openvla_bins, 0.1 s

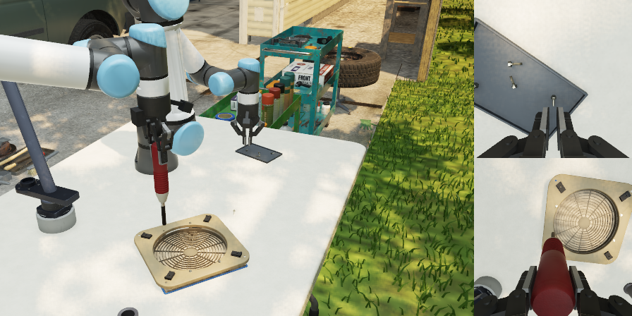R -189 -15 1106, 1 89 45, 57 36 -73, 35. L 38 -69 1700, -1 89 46, -100 -5 7, 8. Camera 732, 1 -90 -44

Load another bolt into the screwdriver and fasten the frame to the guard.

127 129 129 128 128 128 77 128 131 130 128 128 128 27
